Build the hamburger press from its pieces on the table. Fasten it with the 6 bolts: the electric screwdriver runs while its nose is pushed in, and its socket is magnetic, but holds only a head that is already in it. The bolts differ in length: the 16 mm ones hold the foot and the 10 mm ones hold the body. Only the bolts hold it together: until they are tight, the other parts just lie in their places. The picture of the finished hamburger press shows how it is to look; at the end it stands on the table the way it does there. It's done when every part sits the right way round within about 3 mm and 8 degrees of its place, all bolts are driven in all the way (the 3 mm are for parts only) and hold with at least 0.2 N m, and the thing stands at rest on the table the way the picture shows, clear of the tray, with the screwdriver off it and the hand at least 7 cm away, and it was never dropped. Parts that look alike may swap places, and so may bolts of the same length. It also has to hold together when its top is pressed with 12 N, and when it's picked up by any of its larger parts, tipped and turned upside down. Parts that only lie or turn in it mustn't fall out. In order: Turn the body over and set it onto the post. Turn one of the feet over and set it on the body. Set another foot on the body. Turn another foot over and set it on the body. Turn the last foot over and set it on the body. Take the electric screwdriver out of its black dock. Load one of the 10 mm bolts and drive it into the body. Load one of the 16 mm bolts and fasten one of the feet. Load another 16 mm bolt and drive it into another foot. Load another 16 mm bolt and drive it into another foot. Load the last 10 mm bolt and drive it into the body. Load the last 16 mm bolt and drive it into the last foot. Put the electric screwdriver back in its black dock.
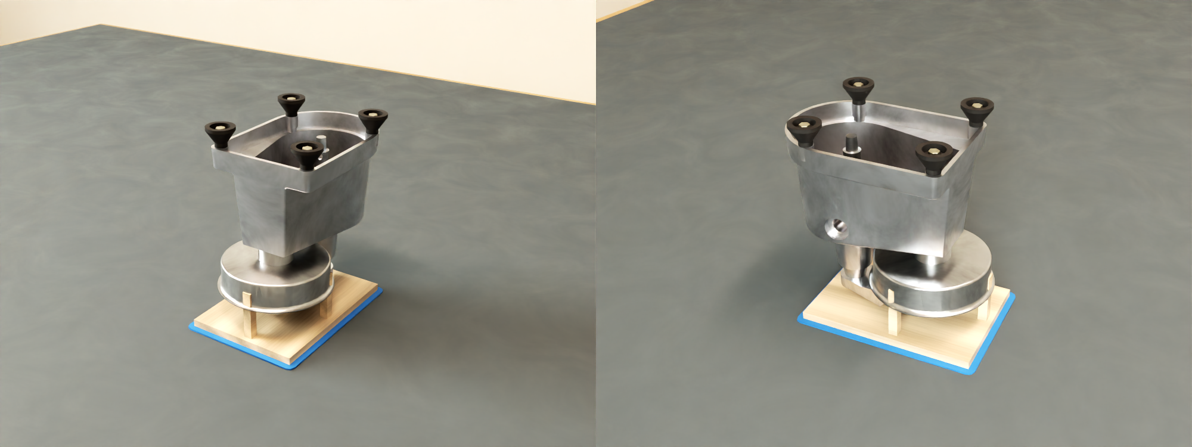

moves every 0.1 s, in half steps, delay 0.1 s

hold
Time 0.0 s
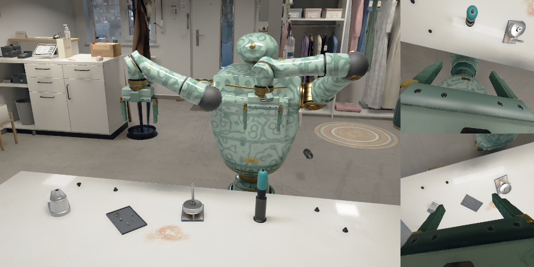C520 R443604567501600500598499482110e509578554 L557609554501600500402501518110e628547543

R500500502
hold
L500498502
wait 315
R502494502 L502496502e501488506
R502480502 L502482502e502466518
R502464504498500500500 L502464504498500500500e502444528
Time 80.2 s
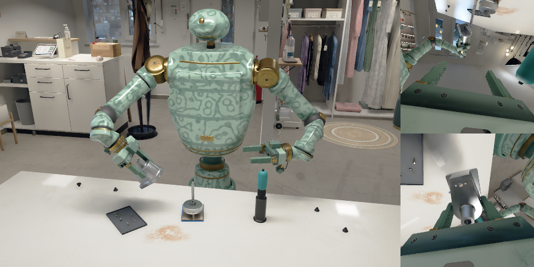C520 R456641540569571511519467593061e400611605 L543630548401499485515501401092e628622621

R608464505483482466500
R608464503483484464500
R606464505483486464500 L496500502
R604464507481486466500e565542491 L492500499
R604464507481488466500 L482500496
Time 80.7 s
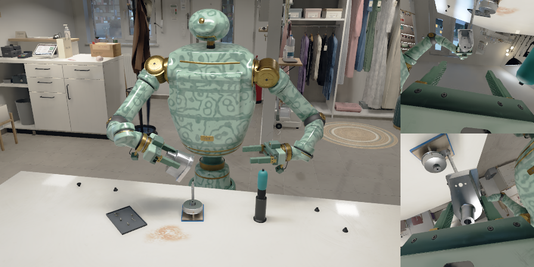C520 R488631541587547515493483598061e417623601 L542630548401499485515502401092e628622621

R602466503481490468500 L472500496
R594472502482492472500 L462500497e481518488
R584478503486494477500 L456498494
R568484504491496483500 L458498494
R550492504495498492500 L464498495
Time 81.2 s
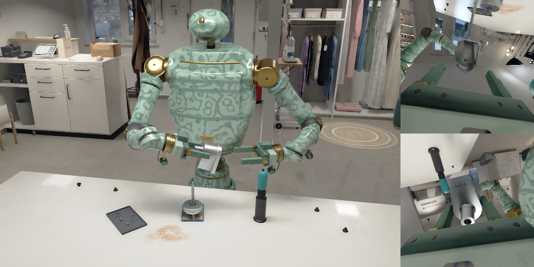C520 R510625542595528516484499599061e431629599 L533630546401499485515502401092e624626618

R532496505496500496500 L474498498
R518498504 L484500499
L494500499
hold
hold
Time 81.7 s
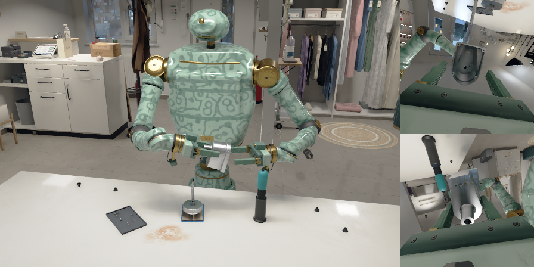C520 R516624542595526516483501599061e437631599 L529630545401499485515502401092e622628615

hold
R500498502
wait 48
L498500502
L494500499
L488498499
L482498498
L474498498
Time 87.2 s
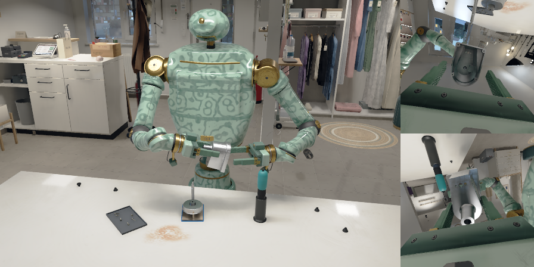C520 R516624542595526516483501599061e437631599 L527631545401499485515502401092e621629614

L468498495
L464498495
L468500495500498498500
L474500496
L484498499
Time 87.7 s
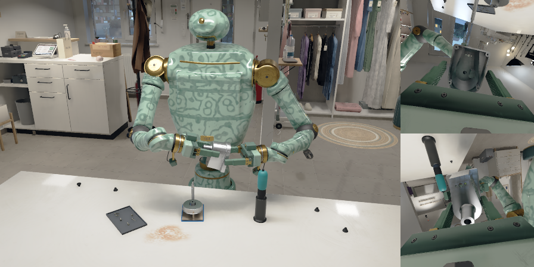C520 R516624542595526516483501599061e437631599 L519630544401500485515501401092e617631610

L490498499
hold
hold
L500500502500500500460
L500500502500500500460
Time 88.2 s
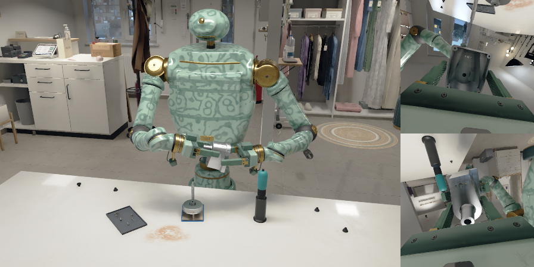C520 R516624542595526516483501599061e437631599 L517630543401500484516501401092e616631609

L500500502500500500460
L500500500500500500490
L500500500500500500490
L500498500500500500490
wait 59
R500500502500498500525
hold
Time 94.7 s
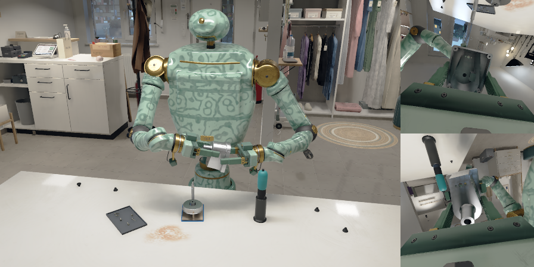C520 R516624542595526516484501599061e437631599 L517630543401500485515501401074e616631609

hold
hold
R498498500
R492496499
R480494496
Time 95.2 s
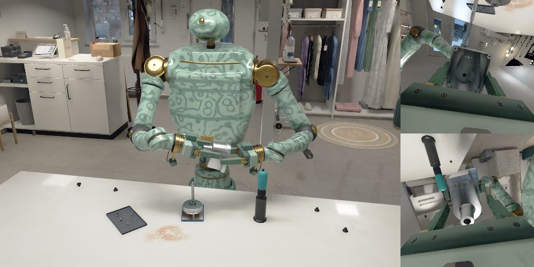C520 R516624542595526516483501598086e437630599 L517631543401500484516502401074e616631609

R466490495
R454486494e476494500
R443484491
R435482488 L500498502498500500500
R429480488 L498498502494498496500
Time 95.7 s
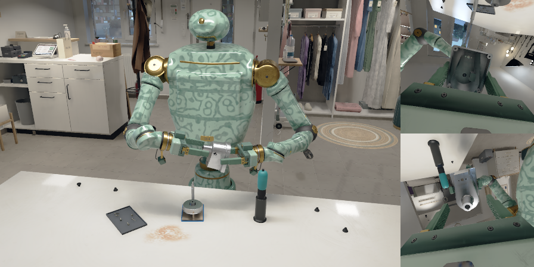C520 R504621540595526516483501599086e431629598 L517630543401500484516501401074e617631609

R431478488 L494500499491498491500
R441482491 L488500499483498483500
R457488492 L486500497476498474500e510486475
R470492495 L482500494469500467500
R480496498500500500500 L478500494463500463500
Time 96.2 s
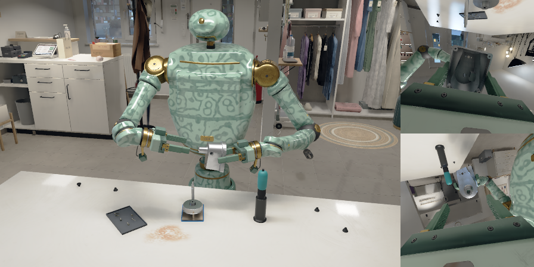C520 R489617537595526516483501599086e421623597 L514631543403514482516484403074e618629605

R484504501500502504500 L478500496461502459500
R482514500499504510524 L478498496462506457500
R474526502500504518500 L478498494462508455500e472500451
R460536501500506524500 L481500492464510455500
R444548501497510532500 L480500494466512455500
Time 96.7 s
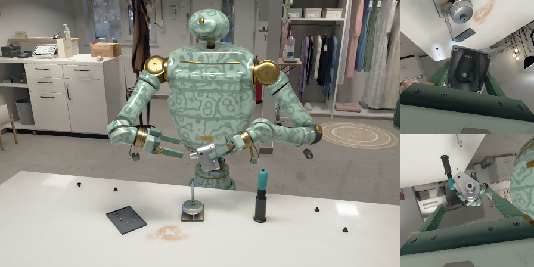C520 R483621537593535514485500599110e417621599 L508632541413544476497448415074e616626592

R432560502497512540500 L480498496468516453500
R430562502496512542500 L478496496470520453500
R434558500497512540500e474494520 L480498494472522453500
R446550499497510534500 L482498494474524454500
R458540500498508526500 L484496497478524454500
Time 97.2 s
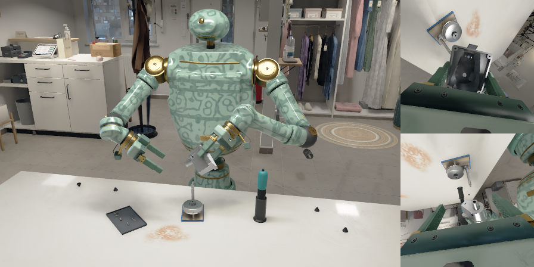C520 R465636537576565503496499600110e408619604 L503632539434570472458435437074e605622574

R470528501498506518500 L484496497480526452500
R482516500499504510500 L484496499482530452500
R492506499 L482496498484532452500
R498500502500500502500 L482496496488532453500
R500498502 L482496496490532453500
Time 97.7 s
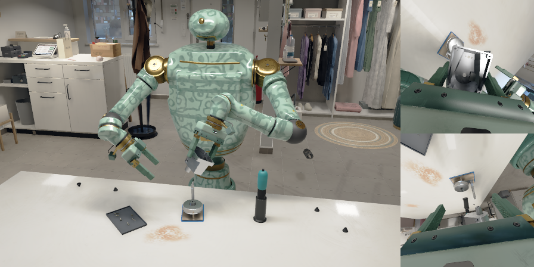C520 R460641537568573500500500600110e405619607 L499632538463589472418455464074e588611557

L482494496494534453500e427446464
L484496495496534455500
L486500497497530462500
L488506499499524470500
L492510499500516478500
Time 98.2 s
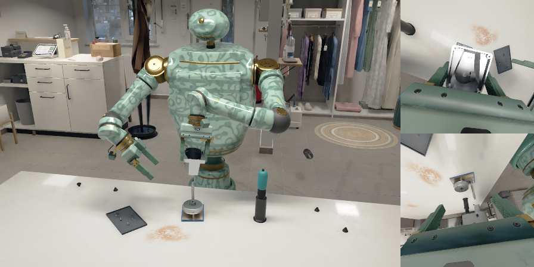C520 R460641537568573500500500600110e405618607 L494632536493596474401491493074e570597547

L496512500501510486500
L498514500501506494500
L498510500500502498500
L500506500
hold
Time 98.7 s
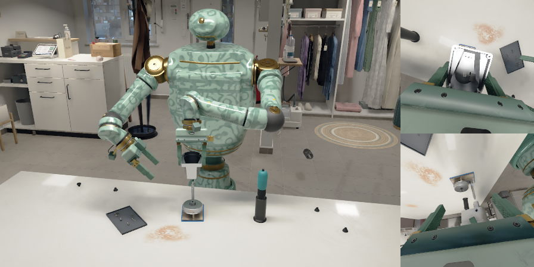C520 R460641537568573500500500600110e405618607 L493636536500597475400500500074e564595547

hold
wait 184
L500500502
hold
L502502502
L502504500498498502500
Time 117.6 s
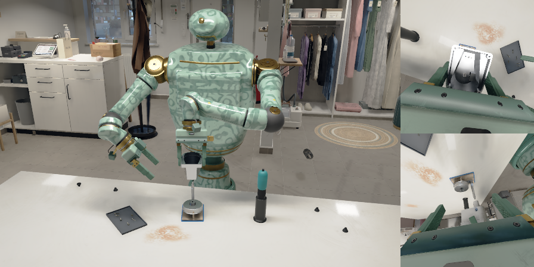C520 R460641537568573500500500600110e405618607 L493636536500597475400500500074e564596547

L502506500
L502508502
L502508502
L502508500
L502508500e499514506
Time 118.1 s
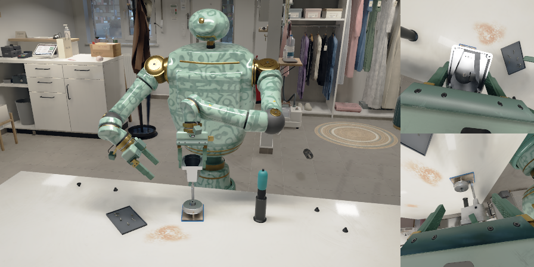C520 R460641537568573500500500600110e405618607 L494639536500597474400499499074e565598548

L500508500
L500508502
L500508502
L500508500
L500508500
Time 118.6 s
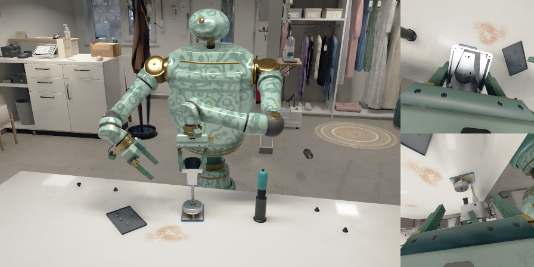C520 R460641537568573500500500600110e405618607 L494642536500597474400500499074e565601549

L500508502
L500508502
L500506502
L500504502
hold
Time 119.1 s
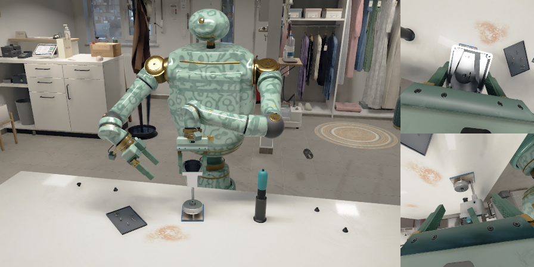C520 R460641537568573500500500600110e405618607 L494644536500597474400500499074e565602550

hold
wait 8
L502502502
L502506502
L500514502
L500522502
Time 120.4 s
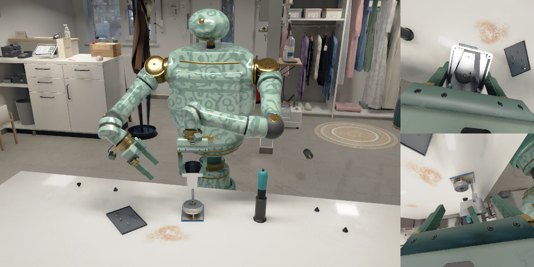C520 R460641537568573500500500600110e405618607 L494646536500596474400499499074e566603551

L500526504
L502528504
L502528504
L502530504
L502530504
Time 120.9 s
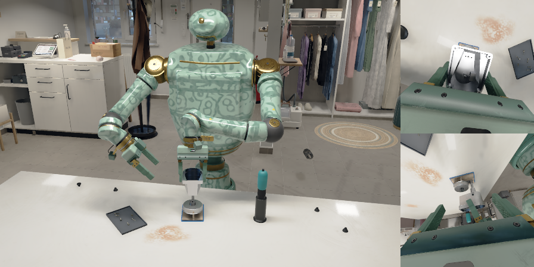C520 R460641537568573500500500600110e405618607 L494653536500596473400499499074e566608553

L502528502
L502524502
L500516502
L500512504
L500510502
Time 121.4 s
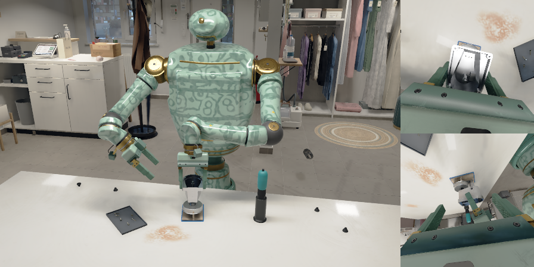C520 R460641537568573500500500600110e405618607 L494660536500596474400499499074e566612555

L500508502
hold
L502506502
hold
L502504502
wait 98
L500504502500500500526
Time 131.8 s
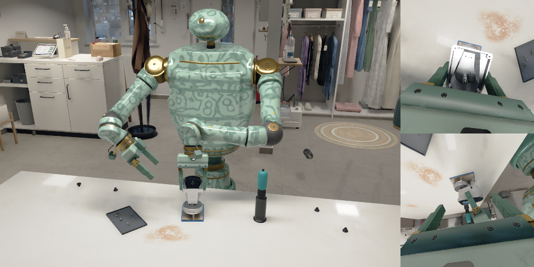C520 R460641537568573500500500600110e405618607 L494661536500597474400499499074e566612556

hold
hold
hold
hold
R496502504500500502500 L502494502
R489506509501500506460 L500488502
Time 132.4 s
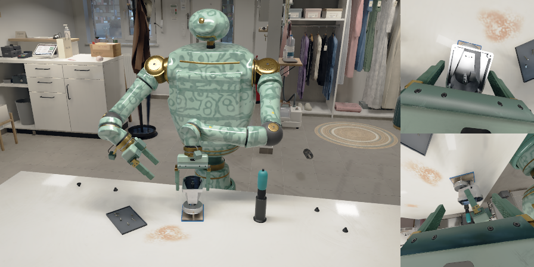C520 R460641537568573500500500600110e405618607 L494661536500597474400499499100e566612556

R476512520503502512460 L500476504
R463520531502504518460 L501464508e499490494
R444530543504506526460 L501456510500506502500
R431536554505506533468 L501450512500514504500
R423538560505506537500e459486553 L501450510497526508500
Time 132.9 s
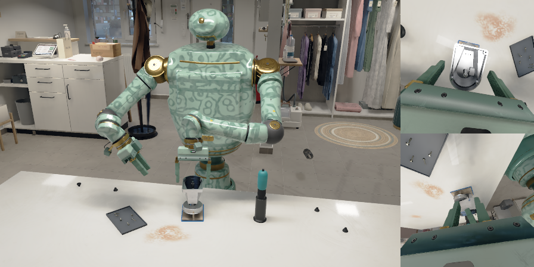C520 R449647545554584499504498600030e400616613 L494653538497596474400498503100e567610554

R421540559505506537500 L503456508497538510460
R418542561505508539500 L504462504495548514460
R416540565505508539500 L504466502492558517460
R418540565503508536500 L506470503488562519470
R423540560503508536500e479480556 L504470502484562521500
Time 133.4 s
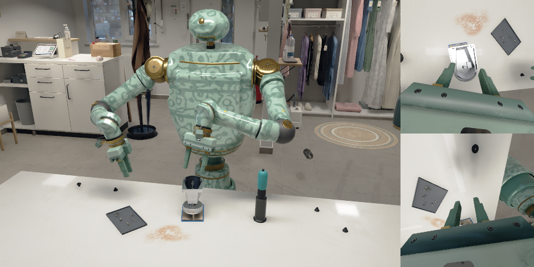C520 R427658562523597500512497599030e389611628 L495642539474593475411487544040e577610554

R433540553501506530500 L504470502480562522500
R440540547502504524500 L504470502476562524500
R457542536501504516500 L504470504474560524500e556518529
R474544524501502510500 L504468504470558524500
R487540511 L504468504466554523500
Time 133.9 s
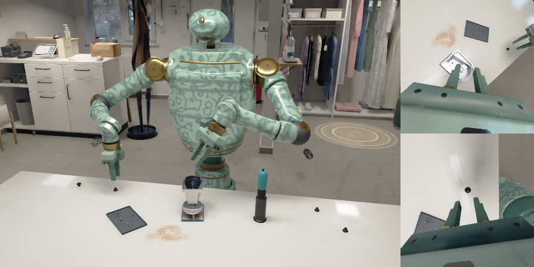C520 R412669574501600500518499598030e385607641 L495634540443580480452487587030e593614560

R496534504500500502500 L506466504462552525500
R498526502 L506466504460550527500
R500518500 L506468504460546527500
L500474502462540525500
L490480501466532521500
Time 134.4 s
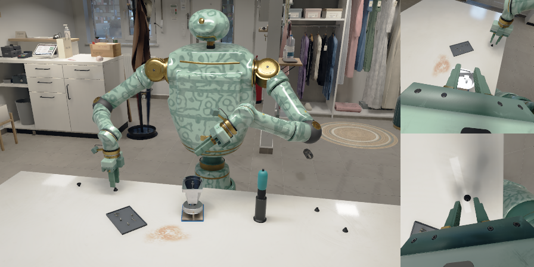C520 R411677575500600501517499598030e387610643 L496625541419558488495515599030e606615568

R500500500 L484488501475522516500
L482496500483516513500
L484504501489508507500
L486506501
L492504501
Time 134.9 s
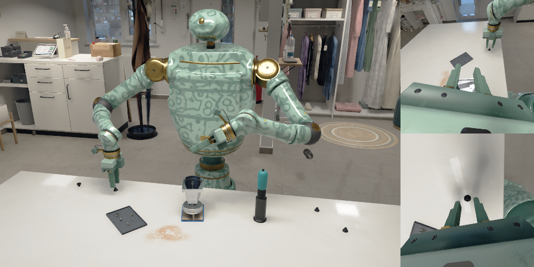C520 R411677574500600501517499598030e387611643 L492623541412546492508533594030e607618570

hold
hold
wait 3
L500500500500502500500
hold
L500498500500500500500
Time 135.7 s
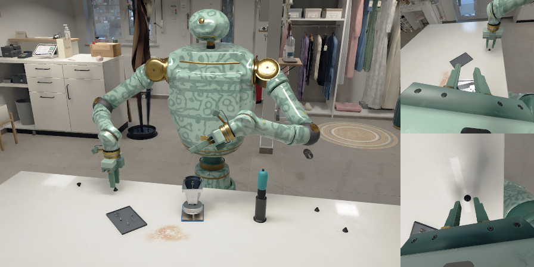C520 R411677574500600501517499598030e387611643 L491624541412546492509532594030e606618570

L500498502
hold
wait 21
R500502502
R502506502
R502512502
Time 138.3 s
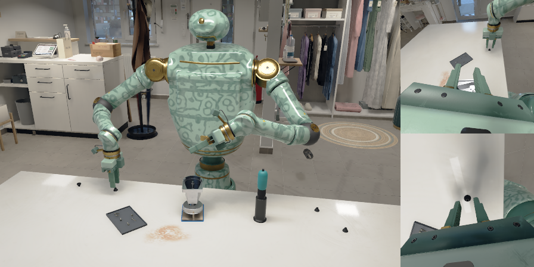C520 R411677575500600501517499598030e388611643 L491623541412546492508532594030e606618570

R500520502
R500524502
R500522500
R500516498
R500510500500502502500
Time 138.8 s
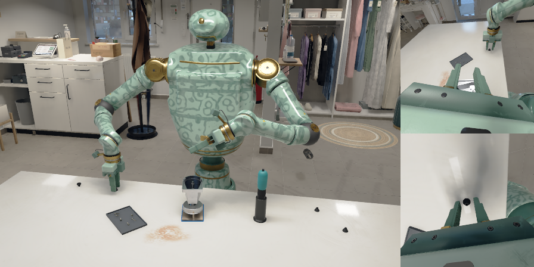C520 R411682575500600501517499598030e389613643 L491623541412546492508532594030e606618570

hold
R502502500500500500500
R502502500500500500497
hold
hold
